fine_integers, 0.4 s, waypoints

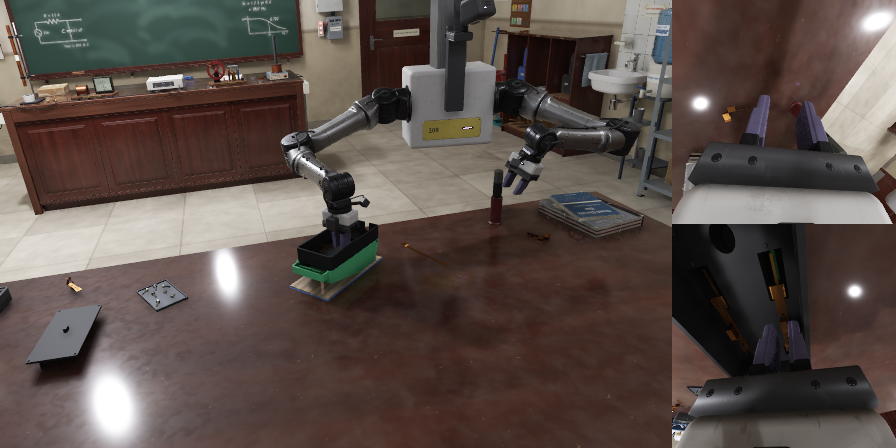R 532 -430 120, -1 1 -100, 63 78 0, 14. L 373 128 192, -11 -37 -92, -81 -50 29, 35. Base. Camera 1873 -471 779, -91 2 -41, 5 100 -6
53182,-43046,12043,-10439,-29510,-51,1376,37298,12780,19247,24315,-12954,1145,3500,0,0,0

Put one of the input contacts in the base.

53098,-43010,13246,-10439,-29504,-57,1376,36663,15064,16520,22303,-17841,966,3900,20,2,-2
